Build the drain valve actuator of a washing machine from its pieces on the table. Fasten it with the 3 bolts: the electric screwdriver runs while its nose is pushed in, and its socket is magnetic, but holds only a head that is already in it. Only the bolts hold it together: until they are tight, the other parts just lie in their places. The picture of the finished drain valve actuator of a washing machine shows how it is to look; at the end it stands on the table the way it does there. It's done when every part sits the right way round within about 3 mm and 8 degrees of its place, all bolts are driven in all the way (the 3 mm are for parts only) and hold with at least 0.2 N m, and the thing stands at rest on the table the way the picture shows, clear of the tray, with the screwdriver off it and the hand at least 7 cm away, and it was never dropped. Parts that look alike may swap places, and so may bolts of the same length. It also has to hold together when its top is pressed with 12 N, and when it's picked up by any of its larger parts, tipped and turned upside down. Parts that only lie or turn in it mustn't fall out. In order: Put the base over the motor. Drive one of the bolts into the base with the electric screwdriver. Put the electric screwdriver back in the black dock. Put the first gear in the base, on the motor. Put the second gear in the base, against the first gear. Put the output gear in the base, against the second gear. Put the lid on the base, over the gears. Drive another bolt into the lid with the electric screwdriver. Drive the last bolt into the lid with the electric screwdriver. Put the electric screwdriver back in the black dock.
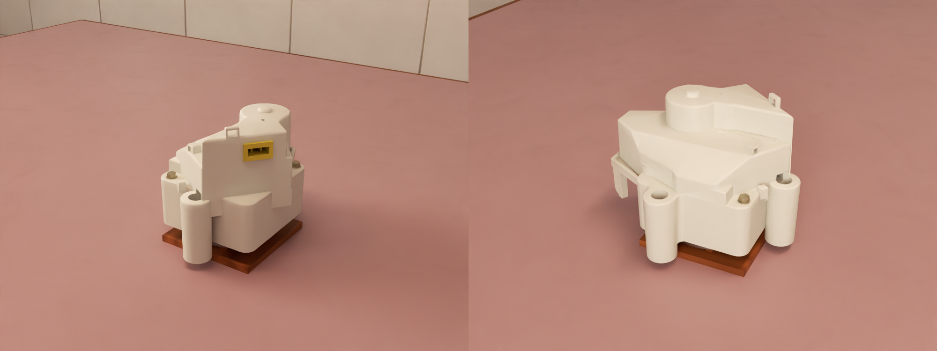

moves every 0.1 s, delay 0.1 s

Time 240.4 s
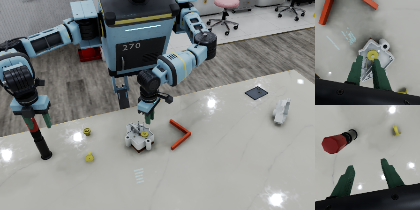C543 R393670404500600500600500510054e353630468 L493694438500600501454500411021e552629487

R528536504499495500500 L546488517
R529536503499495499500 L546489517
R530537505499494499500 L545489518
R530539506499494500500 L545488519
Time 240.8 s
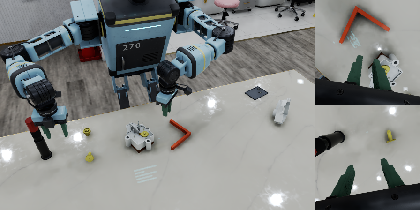C543 R405686406500600499599500517054e356635466 L512689446500600500454500411021e572626494

R529538505499494500500 L545487518e537489525
R529537504499494499500e513514490 L547487517
R526533504499495499500 L548487518
R522524502499496500500 L547487518
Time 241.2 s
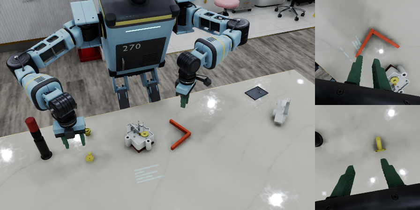C543 R418703408501600498596500526054e361642462 L532684454500600501454500411021e589622506

R515520503 L546490519
R510512501499498500500 L545488518
R505507501 L545487518
L544488518
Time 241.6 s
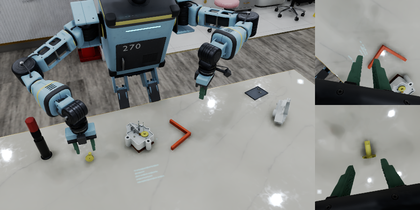C543 R425711409501600497595500531054e366646459 L553678462500600501454500411021e602620522

L545489518e518495535
L546488517
L545488518
L546489518
